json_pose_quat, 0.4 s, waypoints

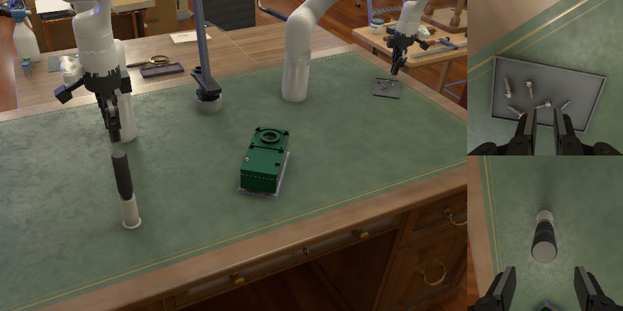R 475 -401 301, 0 0 -100, -100 0 0, 54. L 162 708 90, -2 -5 -100, 87 -49 1, 16. Camera 1319 -482 829, -73 32 -60, 40 91 0
{"right": {"position": [0.475, -0.401, 0.301], "rotation": [0.001, 0.707, -0.708, 0.002], "gripper": 0.054}, "left": {"position": [0.162, 0.708, 0.090], "rotation": [0.015, 0.864, 0.504, -0.020], "gripper": 0.016}}

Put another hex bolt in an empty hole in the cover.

{"right": {"position": [0.475, -0.401, 0.302]}, "left": {"position": [0.152, 0.732, 0.084], "rotation": [0.000, 0.839, 0.544, -0.002]}}
